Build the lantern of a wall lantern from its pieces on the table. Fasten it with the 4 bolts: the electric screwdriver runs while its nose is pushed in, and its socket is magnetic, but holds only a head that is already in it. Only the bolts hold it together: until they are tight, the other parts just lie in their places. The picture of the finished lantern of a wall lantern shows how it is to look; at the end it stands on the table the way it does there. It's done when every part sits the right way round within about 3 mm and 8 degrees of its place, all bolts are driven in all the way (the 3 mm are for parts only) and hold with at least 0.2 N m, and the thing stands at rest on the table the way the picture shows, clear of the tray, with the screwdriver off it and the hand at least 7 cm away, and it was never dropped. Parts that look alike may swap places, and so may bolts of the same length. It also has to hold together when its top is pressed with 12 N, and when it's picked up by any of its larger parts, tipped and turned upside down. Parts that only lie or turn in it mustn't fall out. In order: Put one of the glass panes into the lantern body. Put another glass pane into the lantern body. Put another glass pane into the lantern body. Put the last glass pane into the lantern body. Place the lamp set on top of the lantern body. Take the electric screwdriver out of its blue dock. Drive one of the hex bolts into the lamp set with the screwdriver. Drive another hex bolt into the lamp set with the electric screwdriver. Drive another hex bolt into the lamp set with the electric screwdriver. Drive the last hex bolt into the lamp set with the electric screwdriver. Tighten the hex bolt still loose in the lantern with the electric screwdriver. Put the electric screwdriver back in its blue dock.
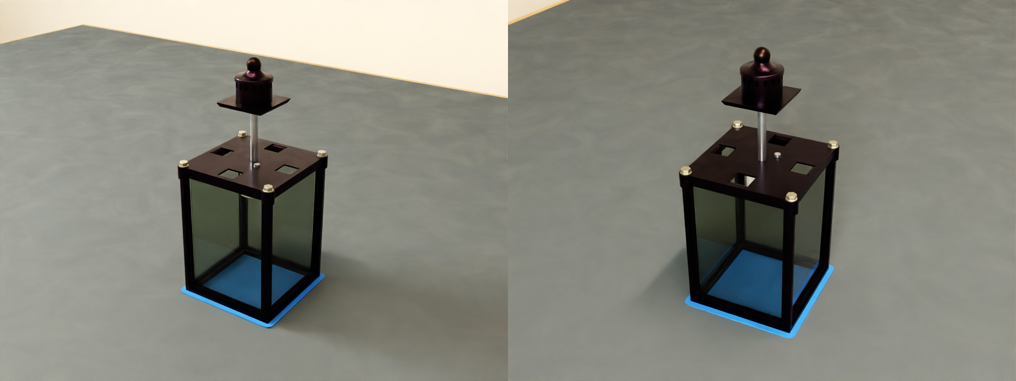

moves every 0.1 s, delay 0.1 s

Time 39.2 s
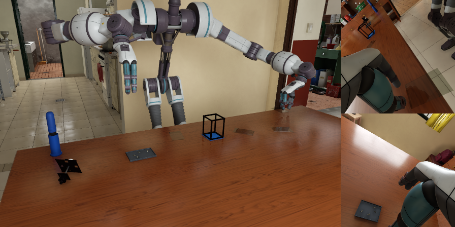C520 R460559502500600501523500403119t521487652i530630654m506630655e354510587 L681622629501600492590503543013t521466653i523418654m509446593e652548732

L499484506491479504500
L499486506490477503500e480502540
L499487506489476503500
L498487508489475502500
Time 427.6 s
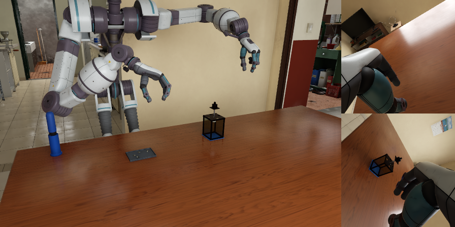C520 R482579525519586453598488518043t522528653i533591654m509591654e355597557 L609559605500600500445500583019t521469653i523415655m508446593e560482735

R449495478513505501500e464490498
R449495478512505501500
R448495478511506501500
R447494479510506501500e461487503
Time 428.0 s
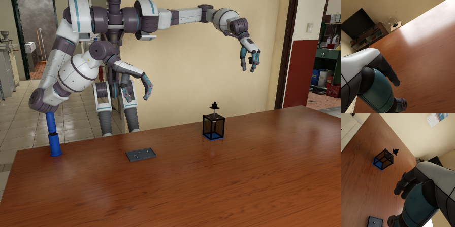C520 R461577518516593468599487510052t522522653i533594654m509594654e340593556 L609559605500600500445500583019t521469653i523415655m508446593e560482735

R447494480510506501500
R448496480509506500500
R447496479509507500500e463487510
R447497479508507500500
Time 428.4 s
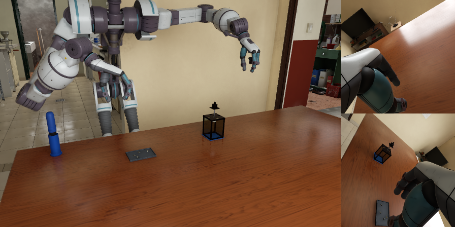C520 R441574510514597479599486501052t522522653i533594654m509594654e324587557 L609559605500600500445500583019t521469653i523415655m508446593e560482735

R447496480507507500500
R448497481507507500500e466488514
R447497481506508500500
R447498482506509500500
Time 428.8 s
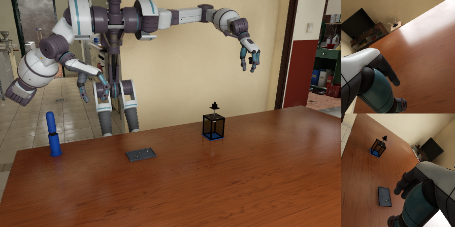C520 R420573503513598488598485491052t522522653i533594654m509594654e309582563 L609559605500600500445500583019t521469653i523415655m508446593e560482735

R447498483505510499500e472490521
R447499485504511499500
R448501487503512499500e478496526
R451501489503513500500
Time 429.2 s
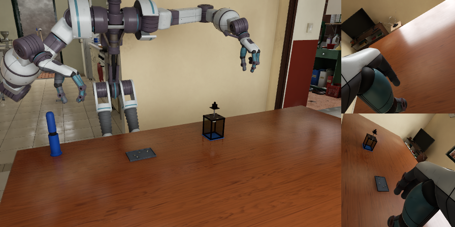C520 R398572496514599494596485477052t522522653i533594654m509594654e298579571 L609559605500600500445500583019t521469653i523415655m508446593e560482735

R458504491503513500500
R468503493502511500500
R479504497501508500500e497503516
R488502499500505501500
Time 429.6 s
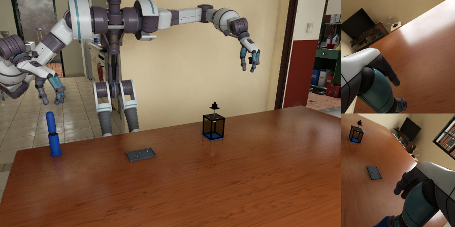C520 R381573492515599495590485460052t522522653i533594654m509594654e291578581 L609559605500600500445500583019t521469653i523415655m508446593e560482735

hold
hold
R501500500500500500500
hold
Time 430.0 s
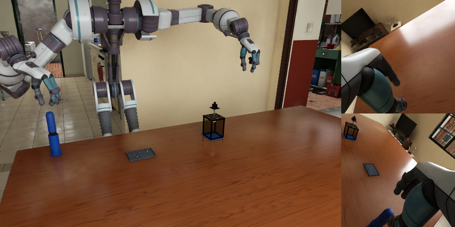C520 R378573492514599494589485456052t522522653i533594654m509594654e291578583 L609559606500600500445500583019t521469653i523415655m508446593e560482735

R500500500
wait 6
R500501500
R500504499
R501509498501500500500
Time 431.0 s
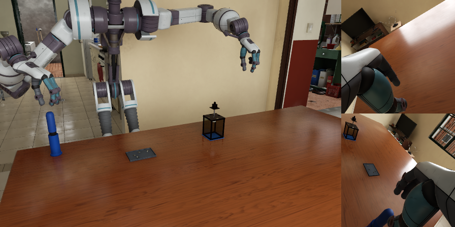C520 R378573492514599494589485456052t522522653i533594654m509594654e291578583 L609559605500600500445500583019t521469653i523415655m508446593e560482735

R501516498502500500500
R500523498502500501500
R499531499
R498536500
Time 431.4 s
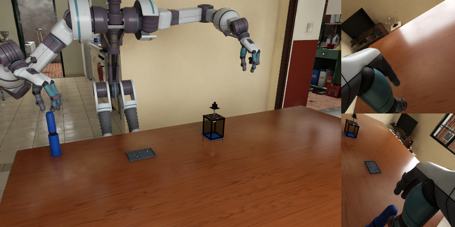C520 R378579491514599497589486456052t522522653i533594654m509594654e291580585 L609559605500600500445500583019t521469653i523415655m508446593e560482735

R499539501e508514520
R500538501
R501534501
R501527500
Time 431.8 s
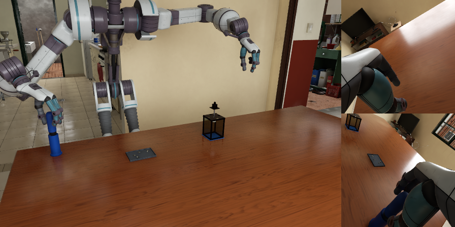C520 R378596491513599497589487456052t522522653i533594654m509594654e294584591 L609559606500600500445500583019t521469653i523415655m508446593e560482735

R500518499
R500511500
R500505500
hold
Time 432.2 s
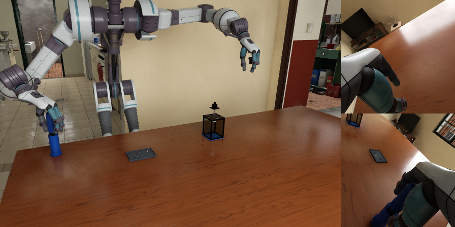C520 R378602491513599497589487456052t522522653i533594654m509594654e295586595 L609559605500600500445500583019t521469653i523415655m508446593e560482735

hold
Rt500501500i500499500m500499500
Rt500505500i500495500m500496500
hold
Ri500495500m500496500
Rt500504500i500495500m500496500
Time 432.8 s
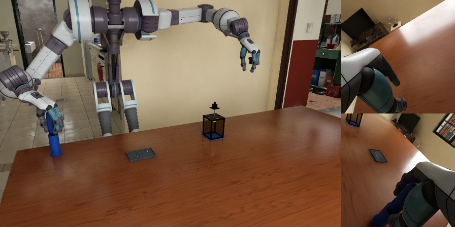C520 R378603491513599497589487456044t522526653i533590654m509591654e295586595 L609559605500600500445500583019t521469653i523415655m508446593e560482735

Rm500496500
Rt500503500i500496500m500496500
Rt499504500i500496500m500496500
Ri500496500m500496500
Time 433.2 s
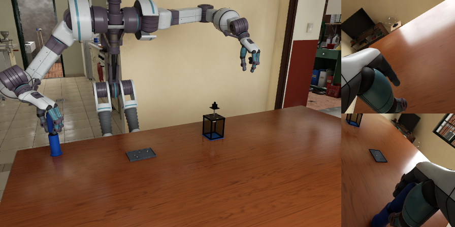C520 R378603491513599497589487456036t522529653i533585654m509586654e295586595 L609559605500600500445500583019t521469653i523415655m508446593e560482735

Rt500504500i500495500m500496500
Rt500504500i500495500m500496500
Rt500501500i500495500m500496500
Rt500499500i501500500m500496500
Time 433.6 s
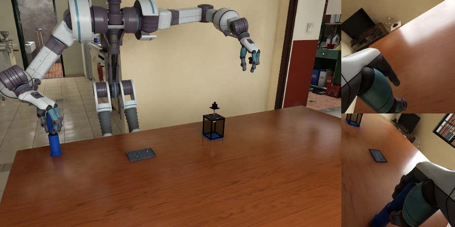C520 R378603491513599497589487456028t521532653i534580655m509582654e295586595 L609559605500600500445500583019t521469653i523415655m508446593e560482735

Ri500501500m500496501
Rm500496501
Rm500495500
Rt501507499i499496499m500498499
Rt501514497i499493498m499496497
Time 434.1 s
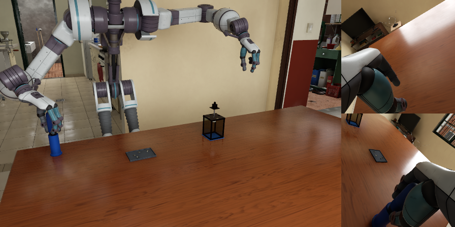C520 R378603491513599497589487456027t521531653i534580655m509577655e295586595 L609559605500600500445500583019t521469653i523415655m508446593e560482735

Rt502519495i499491497m499493496
hold
Ri499491498m500492497
R500498500t501517496
